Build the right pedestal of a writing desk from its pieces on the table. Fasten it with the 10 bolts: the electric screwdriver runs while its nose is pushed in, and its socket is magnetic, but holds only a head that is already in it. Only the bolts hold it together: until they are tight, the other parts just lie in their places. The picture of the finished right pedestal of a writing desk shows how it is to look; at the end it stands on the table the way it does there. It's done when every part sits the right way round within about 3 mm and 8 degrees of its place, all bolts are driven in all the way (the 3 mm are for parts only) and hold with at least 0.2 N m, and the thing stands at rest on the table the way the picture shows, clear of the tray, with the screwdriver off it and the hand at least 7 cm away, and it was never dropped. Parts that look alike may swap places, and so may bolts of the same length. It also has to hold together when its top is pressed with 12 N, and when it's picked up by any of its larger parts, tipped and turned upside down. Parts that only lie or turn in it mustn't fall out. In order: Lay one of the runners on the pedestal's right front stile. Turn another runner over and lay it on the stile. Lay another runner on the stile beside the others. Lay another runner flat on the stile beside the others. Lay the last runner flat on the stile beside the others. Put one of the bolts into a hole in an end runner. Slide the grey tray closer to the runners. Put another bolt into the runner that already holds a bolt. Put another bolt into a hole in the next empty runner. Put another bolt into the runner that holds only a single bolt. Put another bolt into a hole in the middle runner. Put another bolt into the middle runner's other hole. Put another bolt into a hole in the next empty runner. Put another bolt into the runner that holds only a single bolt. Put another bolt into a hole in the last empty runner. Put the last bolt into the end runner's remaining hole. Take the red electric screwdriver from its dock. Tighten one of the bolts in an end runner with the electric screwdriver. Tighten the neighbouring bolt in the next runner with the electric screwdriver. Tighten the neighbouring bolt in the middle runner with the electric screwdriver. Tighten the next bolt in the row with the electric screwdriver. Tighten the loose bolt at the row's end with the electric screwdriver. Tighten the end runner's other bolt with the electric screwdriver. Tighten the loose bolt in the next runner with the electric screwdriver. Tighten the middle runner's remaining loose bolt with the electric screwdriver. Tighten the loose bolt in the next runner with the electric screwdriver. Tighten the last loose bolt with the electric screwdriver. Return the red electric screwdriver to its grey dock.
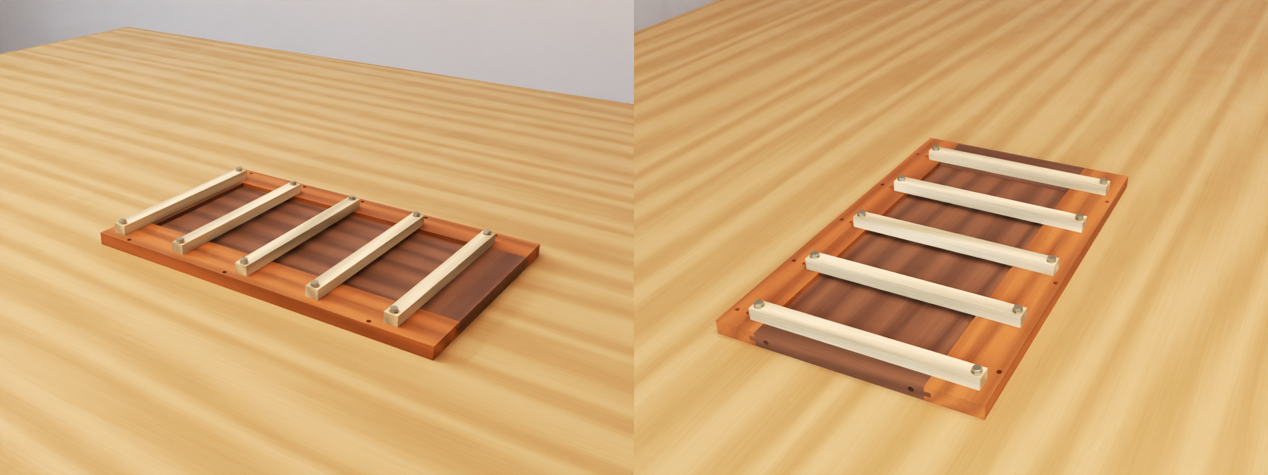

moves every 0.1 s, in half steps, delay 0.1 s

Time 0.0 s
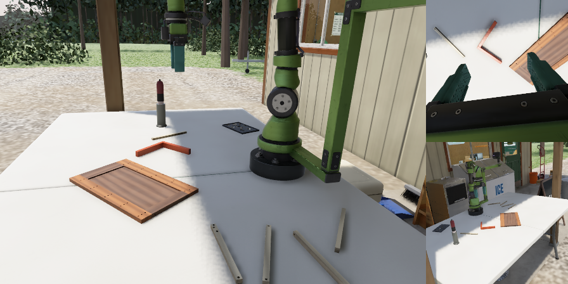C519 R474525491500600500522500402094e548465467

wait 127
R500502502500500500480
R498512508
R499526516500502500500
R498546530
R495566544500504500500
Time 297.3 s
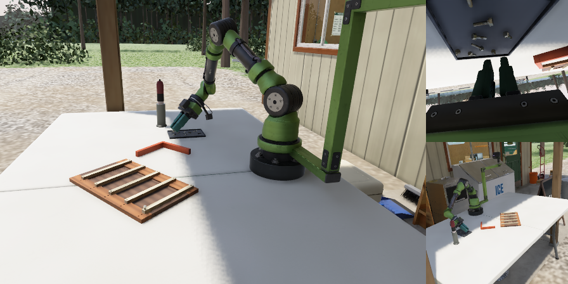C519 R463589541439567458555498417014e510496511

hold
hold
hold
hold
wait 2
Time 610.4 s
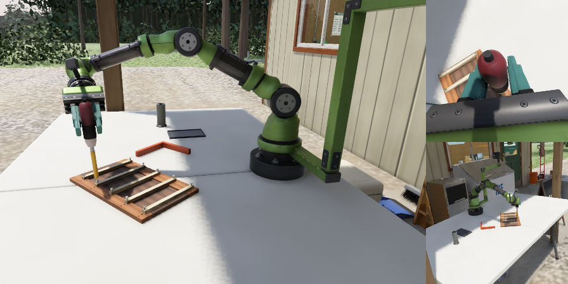C519 R429554420535554424409501459035e485505467

R498508502
R498508502
R500506500
R500504500
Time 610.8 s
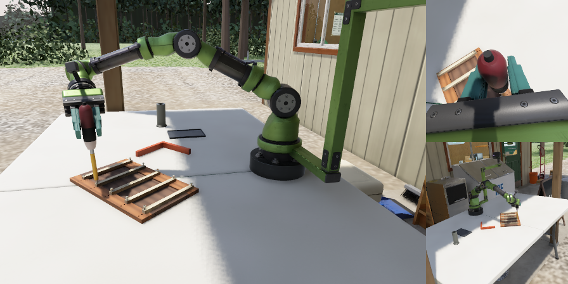C519 R429556420535554424409501459035e484506468

R500504500
R500506500
R502508500
hold
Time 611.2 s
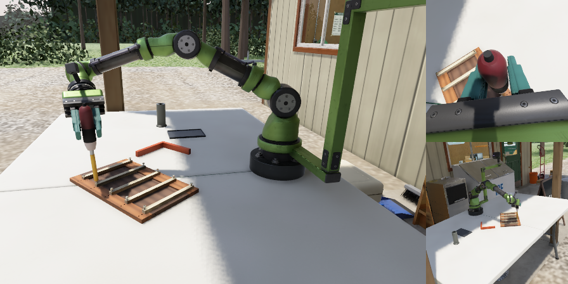C519 R429557420535554423409501459035e484506468

R500508500
hold
hold
R502508500
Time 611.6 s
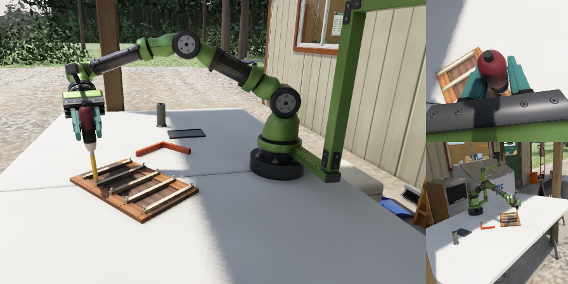C519 R429557420535554423409501459035e484506468

hold
hold
R500508500
R500506500
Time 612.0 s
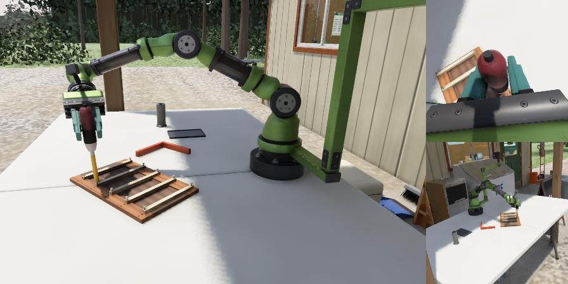C519 R429557420535554424409501459035e484506468

hold
hold
hold
R500508500
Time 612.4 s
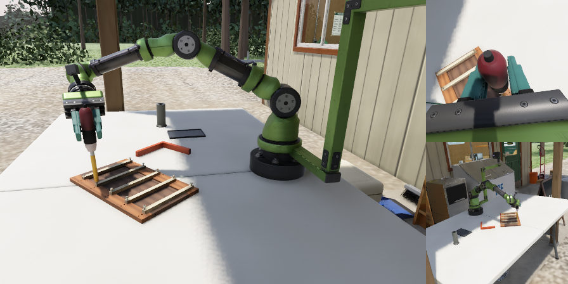C519 R429557420535554424409501459035e484506468

hold
hold
hold
hold
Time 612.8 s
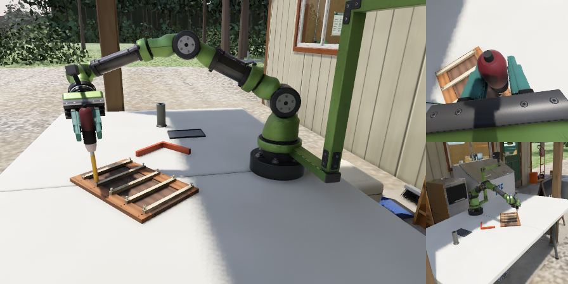C519 R429558420535554424409501459035e484506468

hold
hold
R500508500
hold
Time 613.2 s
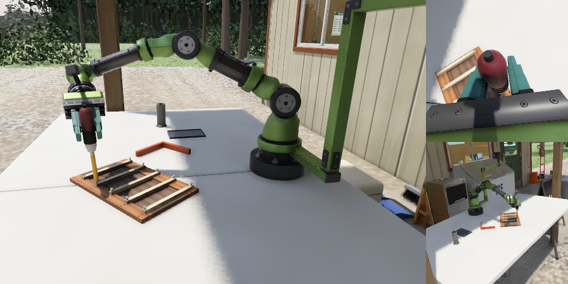C519 R429558420535554424409501459035e484506468

hold
hold
hold
hold
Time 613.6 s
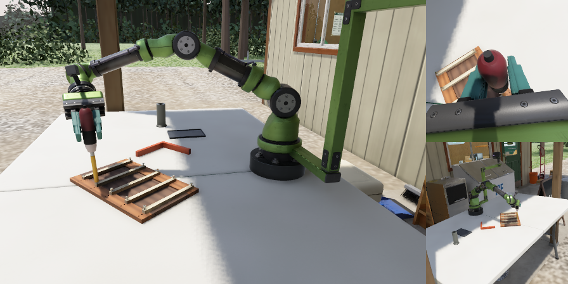C519 R429558420535554424409501459035e484507468

R500508500
hold
hold
hold
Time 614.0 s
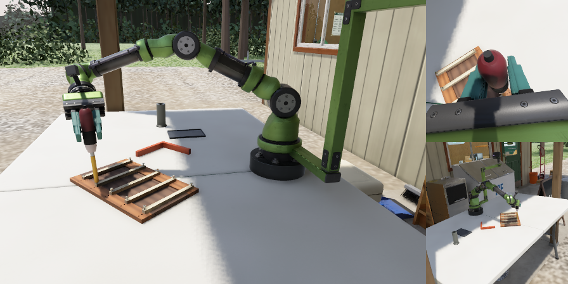C519 R429558420535554424409501459035e484507468

hold
R500508500
hold
hold
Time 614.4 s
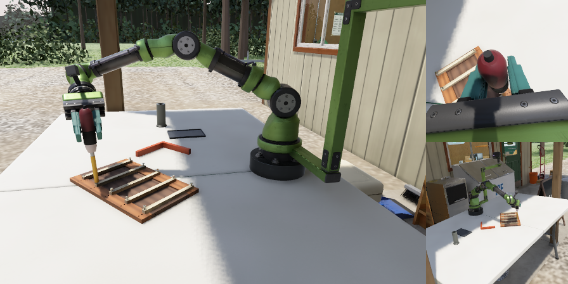C519 R429558420535554424409501459035e484507468

hold
R500508500
hold
hold
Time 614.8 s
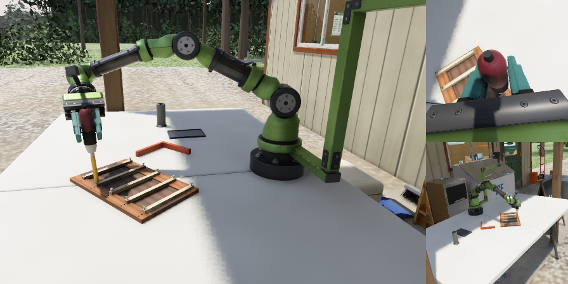C519 R429558420535554424409502459035e484507468

hold
R500508500
hold
hold
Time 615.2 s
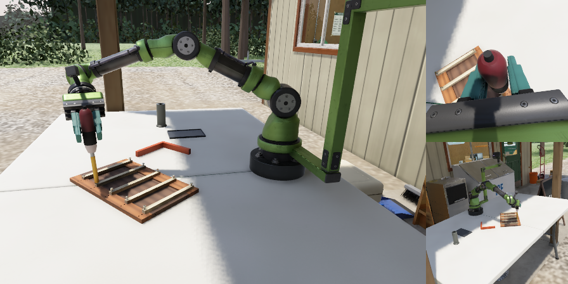C519 R429558420535554424409502459035e484507468

hold
R500508500
hold
hold
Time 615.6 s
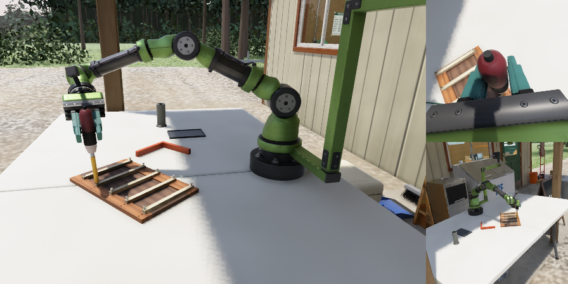C519 R429558420535554424409502459035e484507468

R500508500
hold
hold
hold
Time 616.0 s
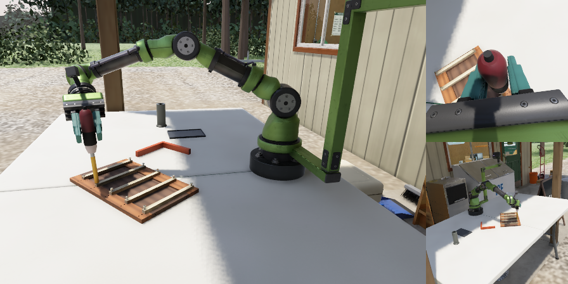C519 R429559420535554424409502459035e484507468

R500508500
hold
hold
R500508500
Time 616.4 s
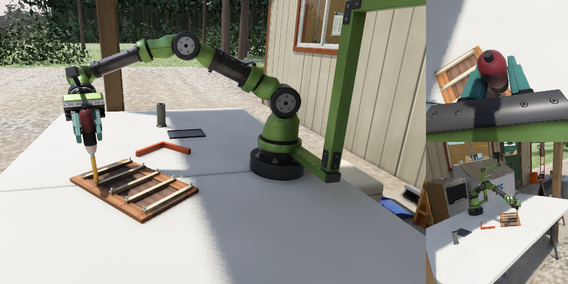C519 R429559420535554424409502459035e484507468

hold
hold
R500508500
hold
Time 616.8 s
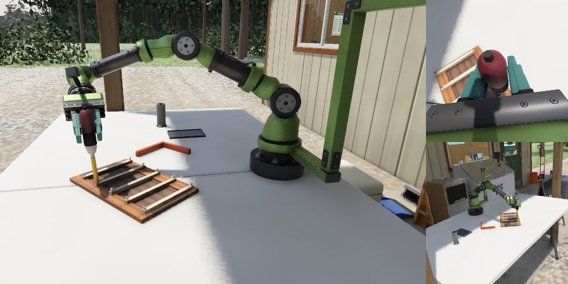C519 R429559420535554424409502459035e484507468

hold
R500508500
hold
hold
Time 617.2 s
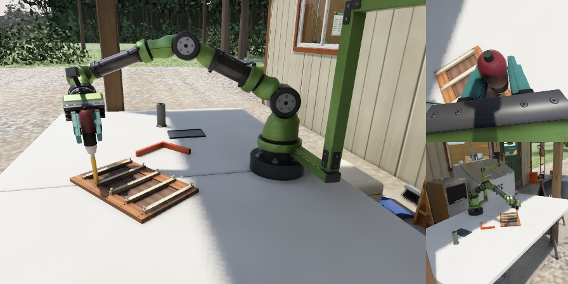C519 R429559420535554423409502459035e484507468

hold
hold
R500508500
hold
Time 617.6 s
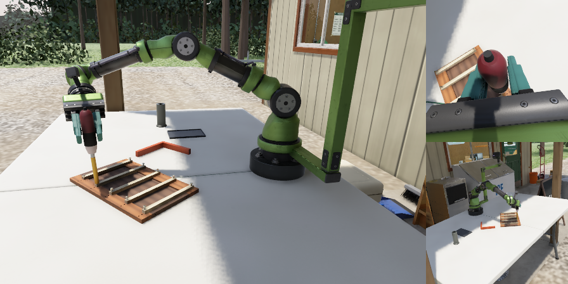C519 R429559420536554424409501458035e483507468

hold
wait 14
R500506500
R500500500
R500496500
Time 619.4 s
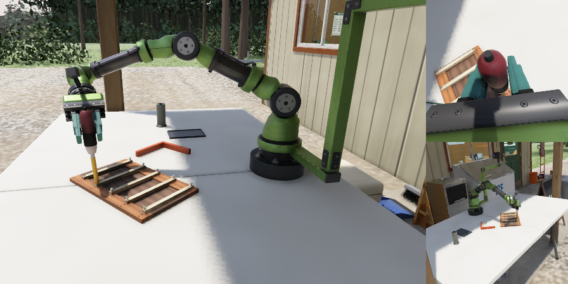C519 R429559420535554423409501459035e484507468

R500498500
R500500500
R500506500
R500508500
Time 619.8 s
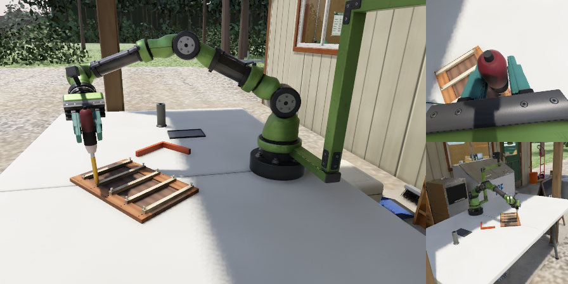C519 R429558420535554424409501459035e484507468

R500510500
hold
hold
hold
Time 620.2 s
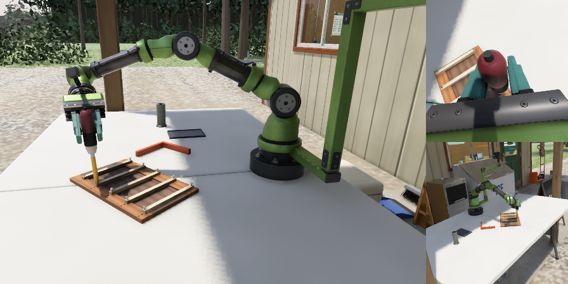C519 R429559420536554424409501458035e484507468

hold
hold
hold
hold
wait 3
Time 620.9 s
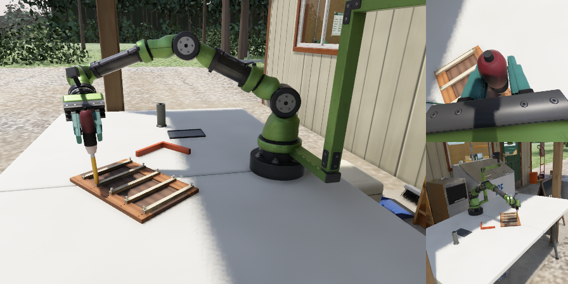C519 R429559420535554424409501459035e484507468

hold
hold
hold
hold
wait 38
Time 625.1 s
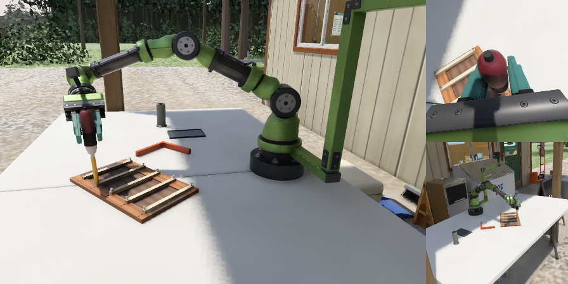C519 R429559420535554423409501459035e484507468

R502502498502500502500
R506498499501500504500
R513500496504500511500
R522502494507500518500
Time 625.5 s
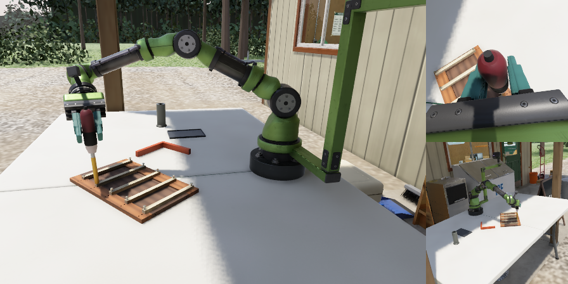C519 R429559420534555424409500459035e485505467

R529504489509498524500
R531506488511498527500
R531508488511500527500
R529510489511500525500
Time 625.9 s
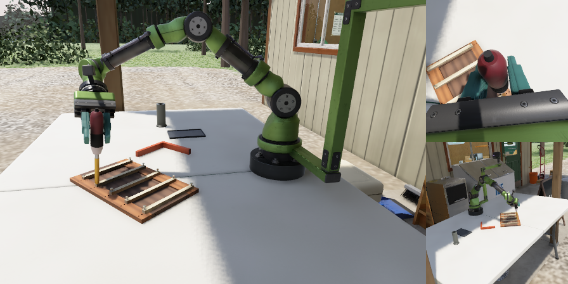C519 R435560418524564427410487458035e493493465

R528512491509500524500
R526512491510498522500
R522506492509498518500
R515496495504500509500
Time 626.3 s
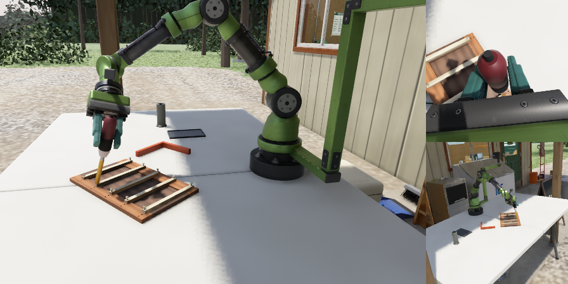C519 R441562416511573432414473457035e503483463

R509490498
R503488496499498496500
R502480490495492483500
R502470482491486466500
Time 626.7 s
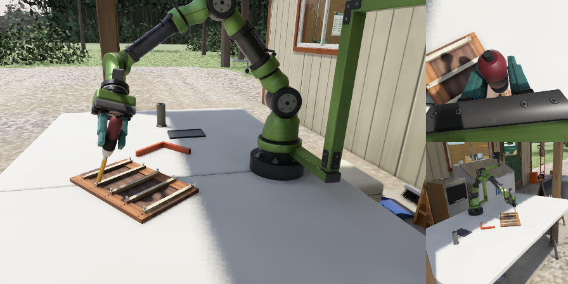C519 R443561415509574433415471456035e505481462

R502466478487482453500
R500466478486482448500
R502474482487488461500
R502486490492494478500
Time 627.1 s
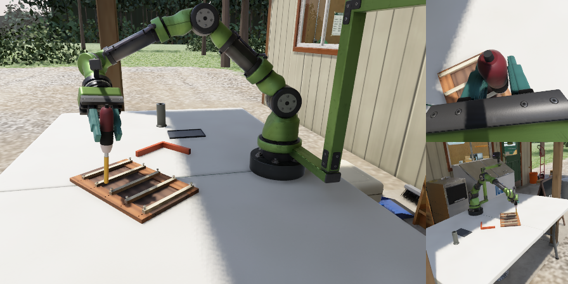C519 R443554411539561431415494447035e493492462

R501494496
hold
hold
hold
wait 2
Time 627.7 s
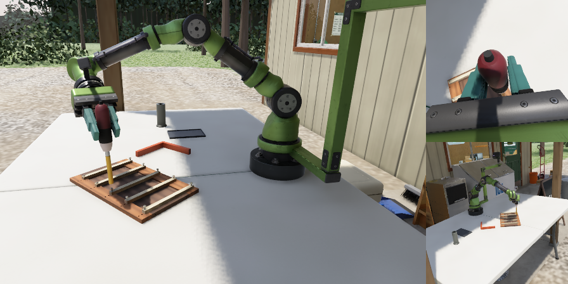C519 R444553410546555430416500445035e490497462

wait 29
R500502500
R500506502
R498508502
R497510504
R497510504
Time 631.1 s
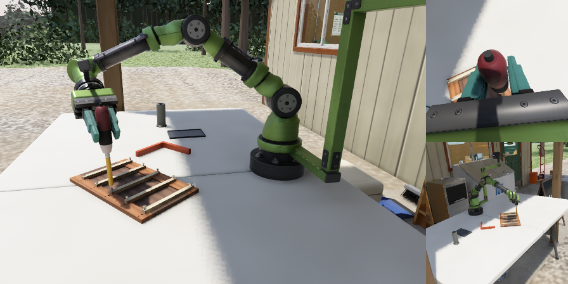C519 R443554410546555430416500445035e490497463

R500508502
R500508500
R500506500
R500506500
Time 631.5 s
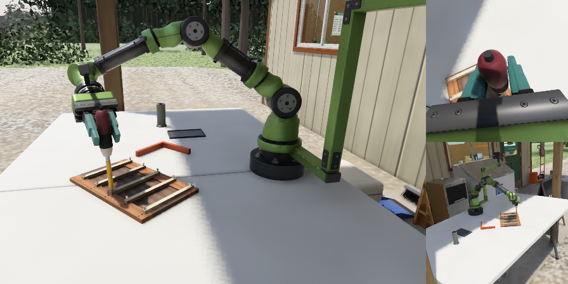C519 R443556410546555430416500445035e489498463

R498504502
R498506502
hold
R500508502
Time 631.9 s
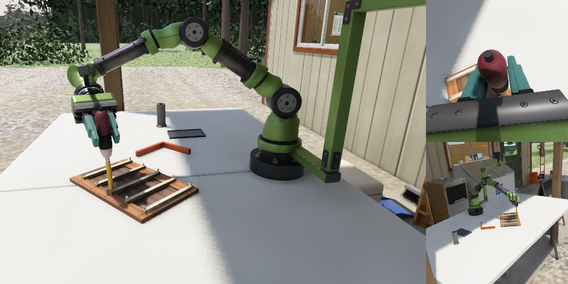C519 R443557410546554430416500445035e489499463

hold
R500508502
R500508502
R500510502
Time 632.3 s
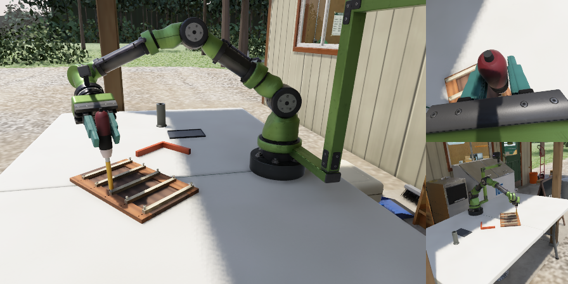C519 R443557410546554430416500445035e488499463

hold
hold
hold
hold
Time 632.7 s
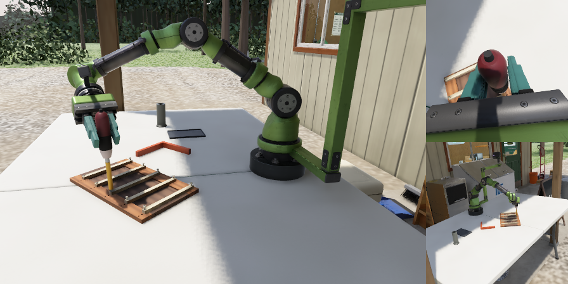C519 R443557410546555430416500445035e488499463

hold
R500508500
hold
hold
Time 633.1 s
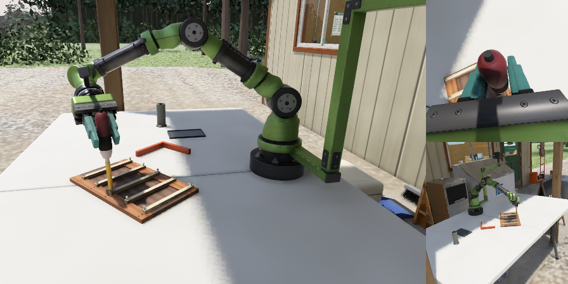C519 R443558410546555430416500445035e488499463

hold
hold
hold
R502508500
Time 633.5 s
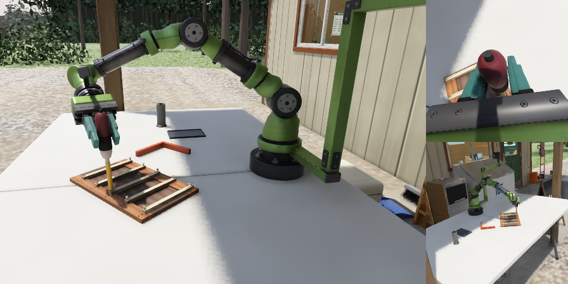C519 R443558410546555430416500445035e488499463

hold
hold
R500508500
hold
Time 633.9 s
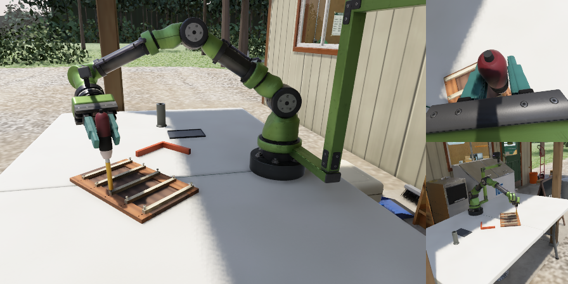C519 R443558410546555430416500445035e488499463

hold
hold
hold
hold
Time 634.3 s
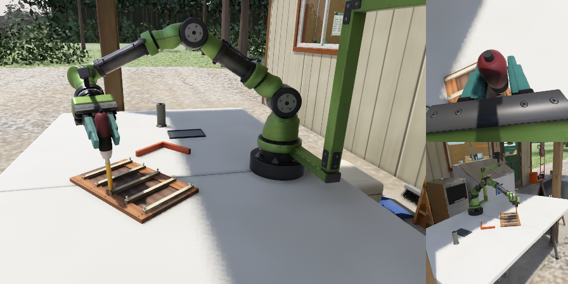C519 R443558410546555430416500445035e488499463

R500508500
hold
hold
R502508500
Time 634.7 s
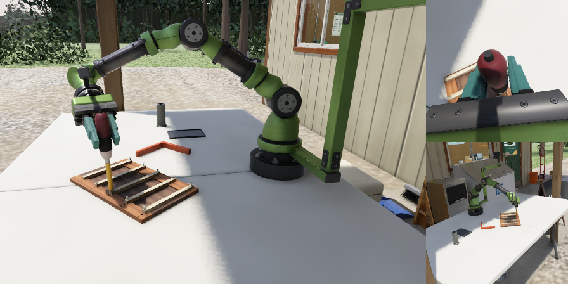C519 R443558410546555430416500445035e488499463

hold
hold
R500508500
hold
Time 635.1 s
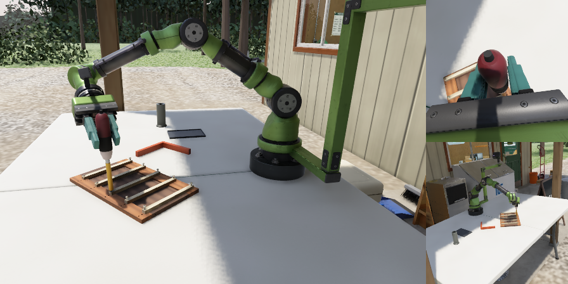C519 R443558410546555430416500445035e488499463

hold
hold
R500508500
hold
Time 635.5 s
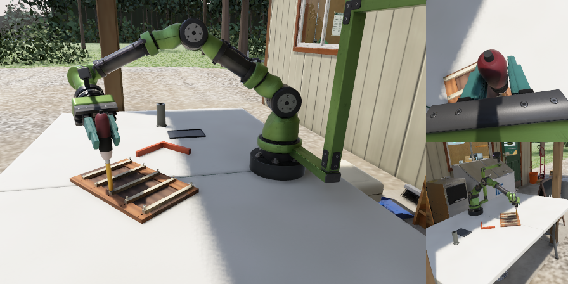C519 R443558410546555430416500445035e488499463

hold
R502508500
hold
R500508500
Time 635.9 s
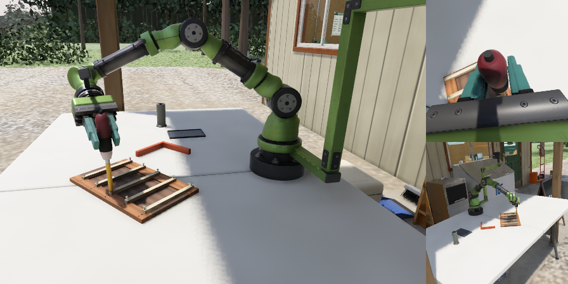C519 R443558410546555430416500445035e488499463

R500508500
hold
hold
hold
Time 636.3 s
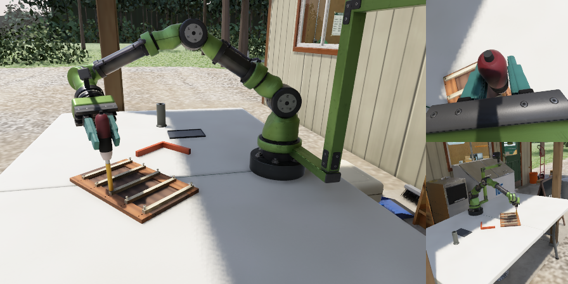C519 R443559410546555430416500445035e488499463

R500508500
hold
hold
R502510500
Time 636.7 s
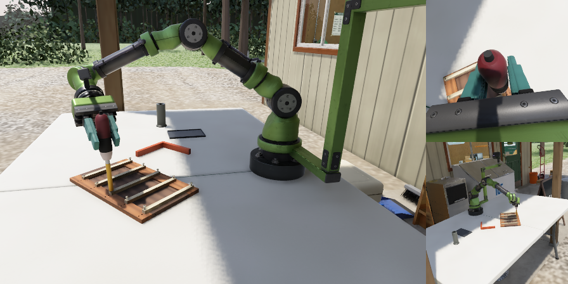C519 R443559410546555430416500445035e488499463

hold
hold
hold
R500508500
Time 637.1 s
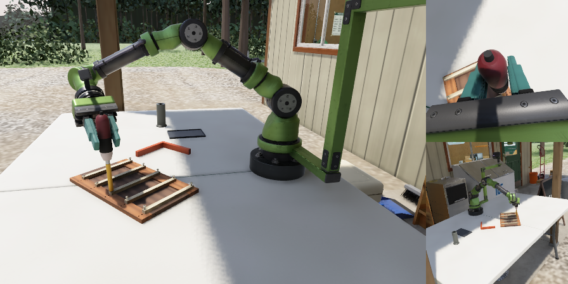C519 R443559410546555430416500445035e488499463

hold
hold
hold
hold
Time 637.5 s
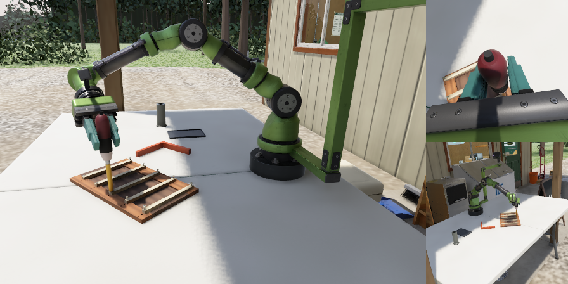C519 R443559410546555430416500445035e488499463

hold
R500510500
hold
hold
